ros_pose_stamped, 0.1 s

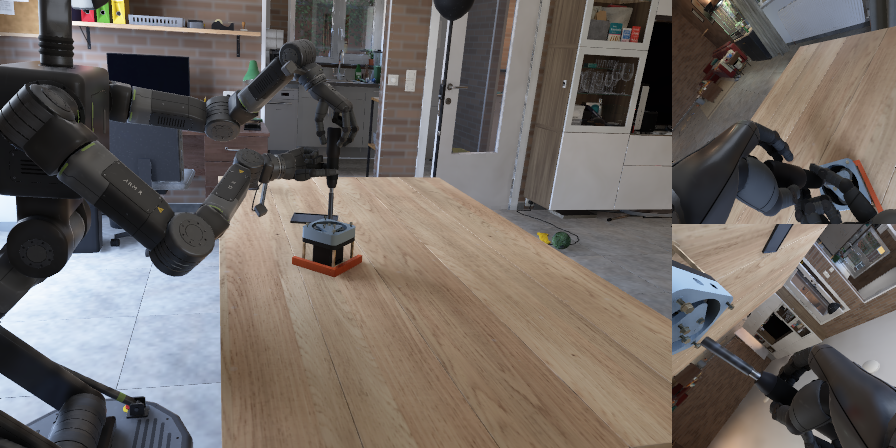R 618 40 243, 97 -24 5, 25 96 -10, 21, tips 16 30 124, 23 65 125, 7 66 125, -10 43 56, -22 42 51. L 616 40 319, 2 1 -100, -87 49 -1, 33, tips 14 -21 124, 24 -65 125, 5 -72 126, -10 -43 56, -22 -42 51. Base. Camera 339 -1270 536, 21 93 -31, 98 -20 5
right_pose: {position: {x: 0.6181, y: 0.0396, z: 0.2429}, orientation: {x: 0.049, y: 0.686, z: -0.127, w: 0.715}}
right_gripper: {position: 0.0206}
right_thumb: {thumb_x: 0.0155, thumb_y: 0.0299, thumb_z: 0.1237}
right_index: {index_x: 0.0232, index_y: 0.0650, index_z: 0.1250}
right_middle: {middle_x: 0.0070, middle_y: 0.0660, middle_z: 0.1246}
right_ring: {ring_x: -0.0100, ring_y: 0.0429, ring_z: 0.0561}
right_little: {little_x: -0.0217, little_y: 0.0417, little_z: 0.0506}
left_pose: {position: {x: 0.6162, y: 0.0404, z: 0.3191}, orientation: {x: -0.503, y: 0.864, z: 0.000, w: 0.009}}
left_gripper: {position: 0.0329}
left_thumb: {thumb_x: 0.0138, thumb_y: -0.0206, thumb_z: 0.1243}
left_index: {index_x: 0.0240, index_y: -0.0647, index_z: 0.1247}
left_middle: {middle_x: 0.0054, middle_y: -0.0724, middle_z: 0.1256}
left_ring: {ring_x: -0.0100, ring_y: -0.0428, ring_z: 0.0557}
left_little: {little_x: -0.0216, little_y: -0.0420, little_z: 0.0506}
base: {forward: 0.0000, left: 0.0000, turn_left: 0.000}

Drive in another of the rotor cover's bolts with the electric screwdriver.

right_pose: {position: {x: 0.6180, y: 0.0397, z: 0.2441}, orientation: {x: 0.050, y: 0.685, z: -0.126, w: 0.716}}
right_gripper: {position: 0.0057}
right_thumb: {thumb_x: 0.0184, thumb_y: 0.0549, thumb_z: 0.1147}
right_index: {index_x: 0.0220, index_y: 0.0501, index_z: 0.1201}
right_middle: {middle_x: 0.0061, middle_y: 0.0544, middle_z: 0.1202}
right_ring: {ring_x: -0.0098, ring_y: 0.0426, ring_z: 0.0558}
right_little: {little_x: -0.0213, little_y: 0.0417, little_z: 0.0506}
left_pose: {position: {x: 0.6160, y: 0.0403, z: 0.3188}, orientation: {x: -0.503, y: 0.864, z: 0.001, w: 0.009}}
left_gripper: {position: 0.0491}
left_thumb: {thumb_x: 0.0148, thumb_y: -0.0139, thumb_z: 0.1242}
left_index: {index_x: 0.0239, index_y: -0.0769, index_z: 0.1256}
left_middle: {middle_x: 0.0054, middle_y: -0.0783, middle_z: 0.1253}
left_ring: {ring_x: -0.0100, ring_y: -0.0411, ring_z: 0.0615}
left_little: {little_x: -0.0212, little_y: -0.0403, little_z: 0.0549}
base: {forward: 0.0000, left: 0.0001, turn_left: 0.000}
